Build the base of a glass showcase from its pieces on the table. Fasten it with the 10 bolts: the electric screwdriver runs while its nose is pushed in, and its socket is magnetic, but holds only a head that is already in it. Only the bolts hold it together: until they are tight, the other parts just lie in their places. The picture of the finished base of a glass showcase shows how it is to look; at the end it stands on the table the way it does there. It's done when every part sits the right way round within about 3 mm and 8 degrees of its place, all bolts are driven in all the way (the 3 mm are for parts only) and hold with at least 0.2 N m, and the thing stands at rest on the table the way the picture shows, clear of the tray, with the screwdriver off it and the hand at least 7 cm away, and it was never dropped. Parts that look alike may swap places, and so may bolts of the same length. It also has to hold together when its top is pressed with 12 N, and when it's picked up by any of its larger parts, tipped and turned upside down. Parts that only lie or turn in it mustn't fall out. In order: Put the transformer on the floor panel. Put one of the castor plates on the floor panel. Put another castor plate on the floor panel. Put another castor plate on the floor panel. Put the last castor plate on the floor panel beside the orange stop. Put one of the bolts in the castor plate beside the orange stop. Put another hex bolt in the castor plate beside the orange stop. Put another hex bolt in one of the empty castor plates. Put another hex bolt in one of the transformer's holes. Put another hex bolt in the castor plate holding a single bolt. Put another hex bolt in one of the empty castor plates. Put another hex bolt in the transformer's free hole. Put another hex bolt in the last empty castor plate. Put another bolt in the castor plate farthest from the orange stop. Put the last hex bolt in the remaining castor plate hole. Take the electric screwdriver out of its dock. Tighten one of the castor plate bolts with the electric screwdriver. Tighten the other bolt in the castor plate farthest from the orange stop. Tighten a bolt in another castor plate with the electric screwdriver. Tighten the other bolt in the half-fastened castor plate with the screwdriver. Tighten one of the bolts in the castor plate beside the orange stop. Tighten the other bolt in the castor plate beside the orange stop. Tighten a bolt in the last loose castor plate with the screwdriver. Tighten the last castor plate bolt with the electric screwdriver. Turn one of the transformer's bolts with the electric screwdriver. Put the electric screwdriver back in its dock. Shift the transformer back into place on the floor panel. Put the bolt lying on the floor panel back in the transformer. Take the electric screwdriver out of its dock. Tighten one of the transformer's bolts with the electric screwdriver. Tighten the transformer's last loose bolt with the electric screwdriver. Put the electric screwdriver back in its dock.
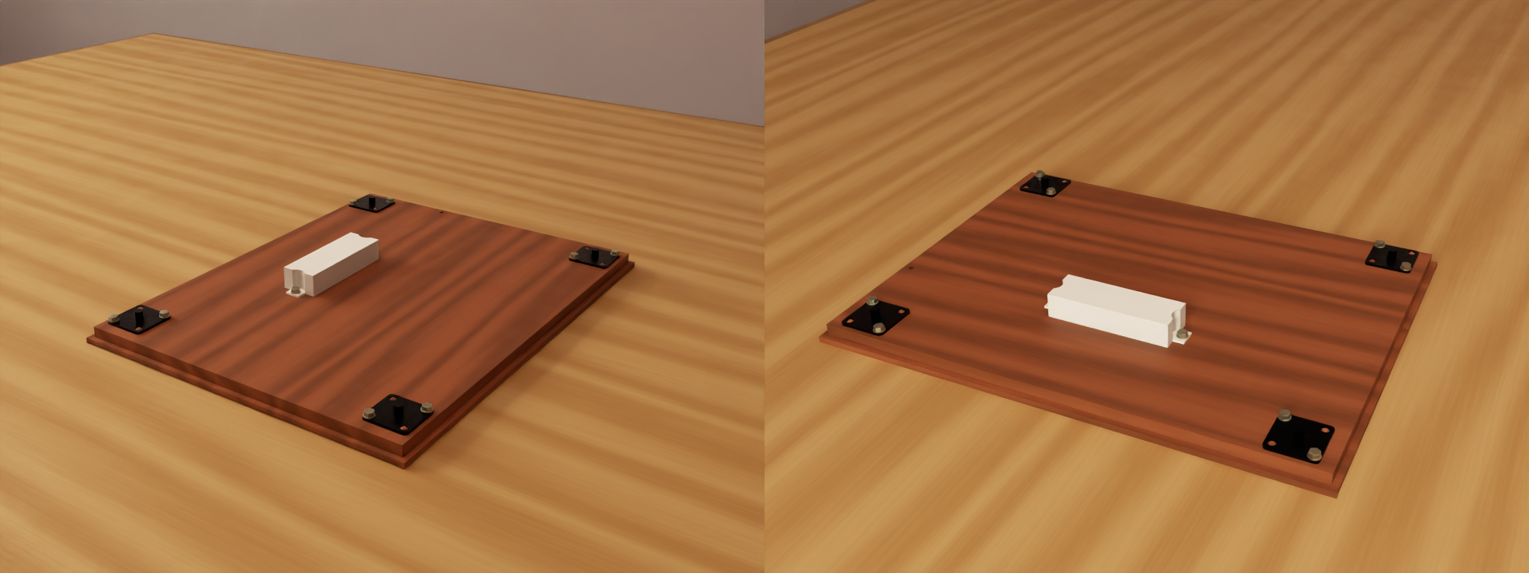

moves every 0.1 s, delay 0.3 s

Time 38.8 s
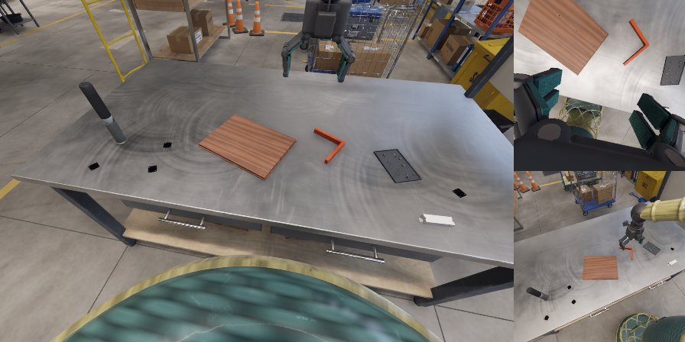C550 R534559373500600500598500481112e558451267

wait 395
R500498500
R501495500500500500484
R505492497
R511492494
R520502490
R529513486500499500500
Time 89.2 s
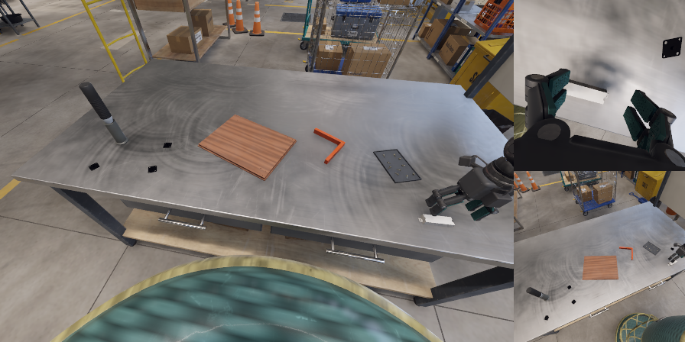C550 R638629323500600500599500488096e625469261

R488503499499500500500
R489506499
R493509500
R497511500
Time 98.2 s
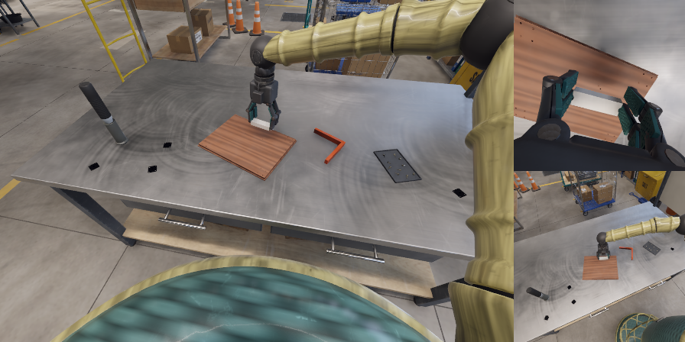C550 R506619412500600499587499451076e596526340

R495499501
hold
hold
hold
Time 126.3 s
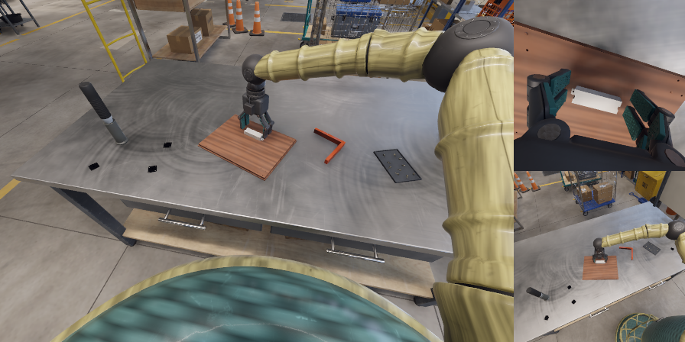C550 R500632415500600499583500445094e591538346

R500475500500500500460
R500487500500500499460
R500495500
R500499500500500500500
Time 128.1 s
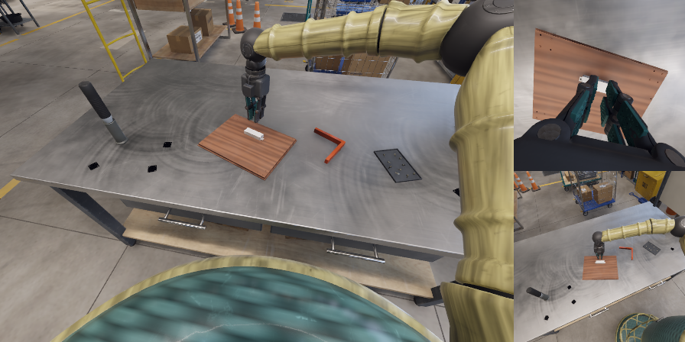C550 R500615415500600500583500445017e592529342

R526506499499500498500e506486492
R533508498498500497500e508485490
R540508498498500497500e509483489
R545508498498501497500e510480487
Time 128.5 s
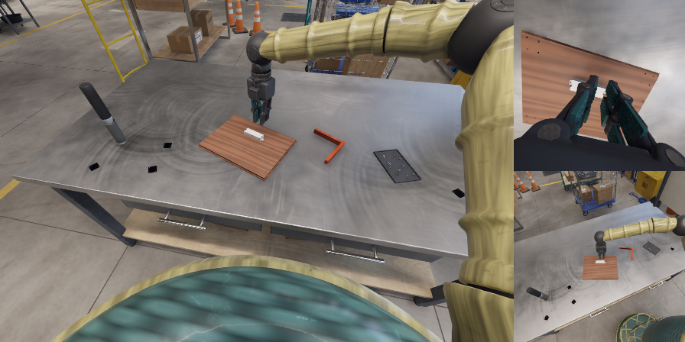C550 R507618414502600499583498445016e594527341

R551508496497502497500e510479485
R557507494497502497500e511477483
R562506493498503497500e513476481
R568503491498504497500e513474479
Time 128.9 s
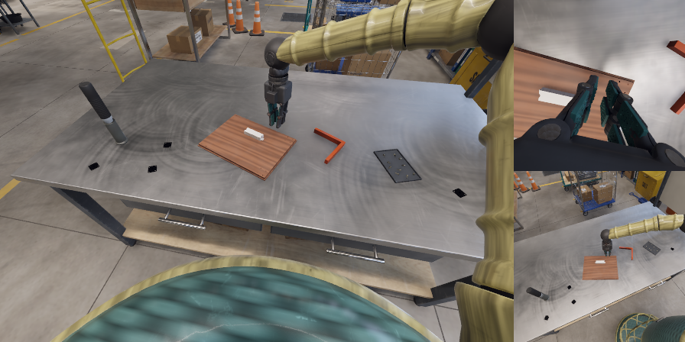C550 R523622414506600496583493444017e598520336

R571502488498505497500e513474477
R575500485498506498500e514474475
R577498482498506499500e514474474
R578496479499507499500e513474473
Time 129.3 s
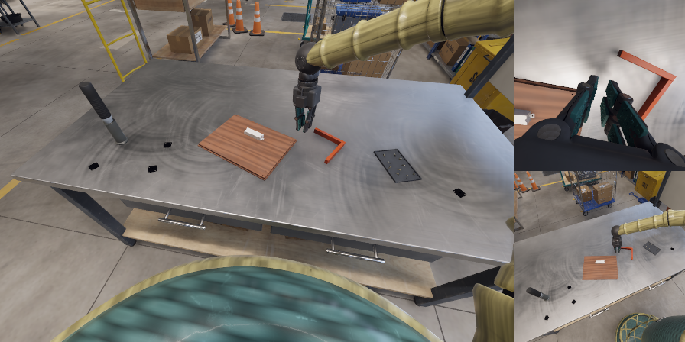C550 R550624411509599492580488441017e604509328

R578495475499508499500e513476471
R578493472500509500500e513477470
R577492469500509500500e513477469
R574491466501509500500e512479469
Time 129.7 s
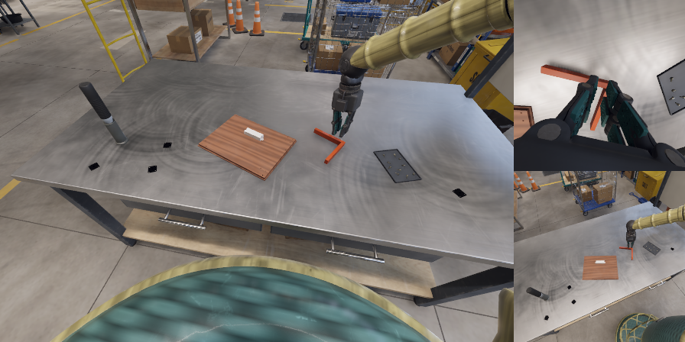C550 R583624403509599489574486434017e611498316

R570492464501510501500e511481469
R567492463502510501500e511482469
R562492462502509501500e510483470
R556492461502509500500e509485471
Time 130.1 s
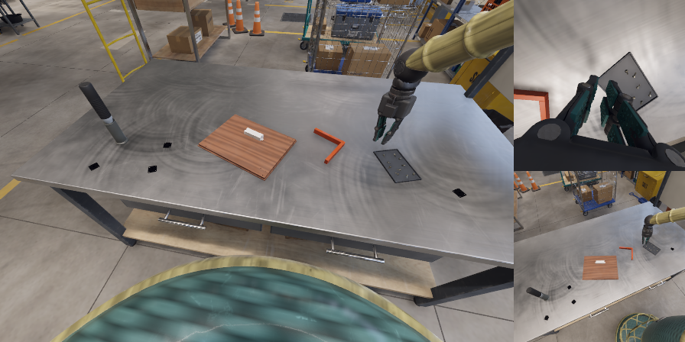C550 R616621390507599489564487424017e618489302

R551493461503509500500e508487472
R546495462503508501500e507489475
R541495465502508501500e506491477
R535496468502507500500e505492480
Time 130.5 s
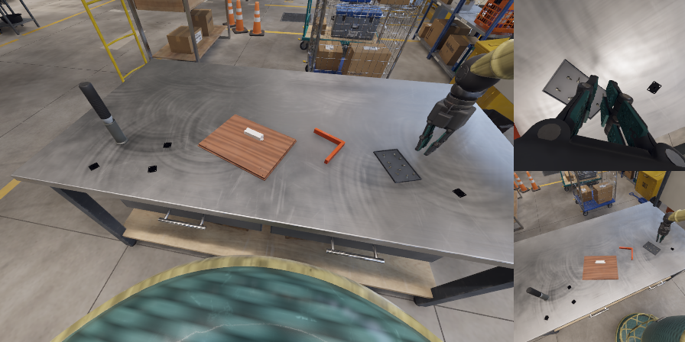C550 R644618373503600492553492415017e623482288

R530497471502506500500e504493482
R524498475502505500500
R518499480501504500500e502496489
R513499485501503500500
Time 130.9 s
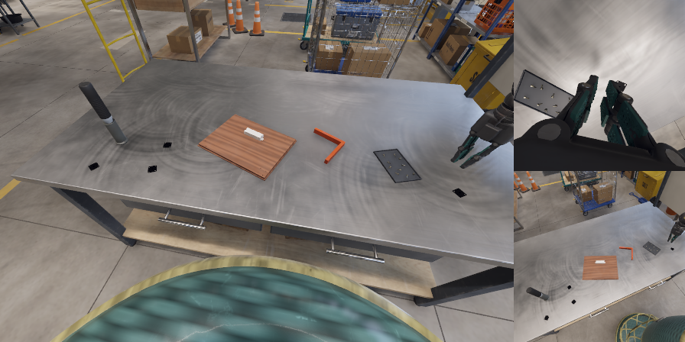C550 R662616358500600497543497410017e627478277

R509498490
R504499495500501500500
hold
R500500500
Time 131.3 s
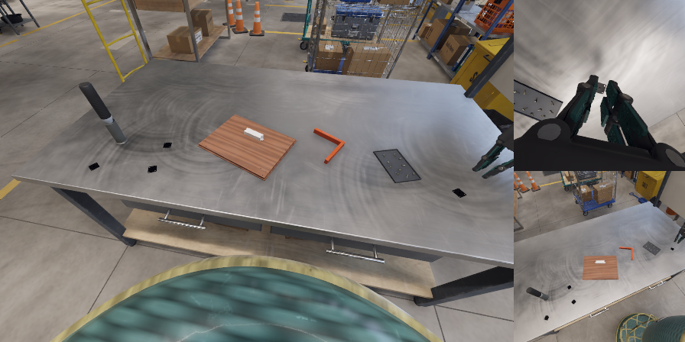C550 R671616349499600500537500407017e629476271

hold
hold
hold
hold
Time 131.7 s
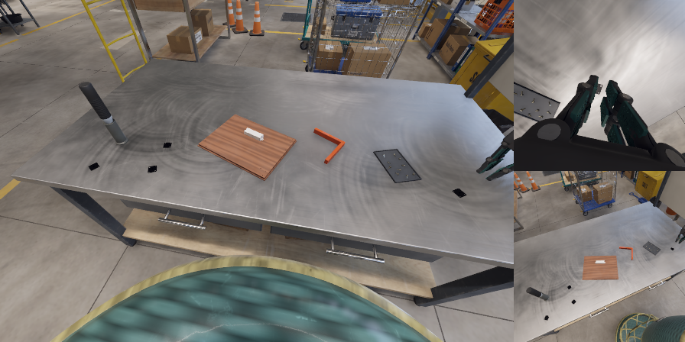C550 R672616347499600500536500407016e630476270

R499501500
R499503500
R499508500
R499513500
R500518499
R500520500
